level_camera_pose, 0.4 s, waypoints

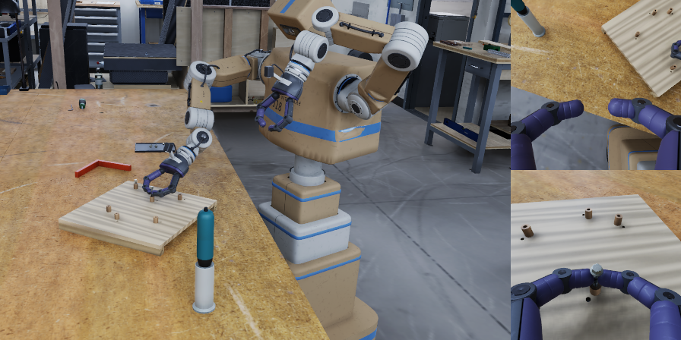R -269 627 1425, -52 48 -71, -81 0 59, 2, tips 0 -10 130, 0 9 130. L 44 383 1307, -44 85 -29, -56 0 83, 23, tips 0 20 130, 0 -19 131. Base. Camera 1440, 2 35 94, 100 -5 0
R433657606448548429419500559002t500500500i500500500 L511596577456585471444500583023t500500500i500500500 B500500500

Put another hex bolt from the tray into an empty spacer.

R433657606448548429419500559000t500502499i500499499 L511596577455585470445500583023i500500499 B500499500
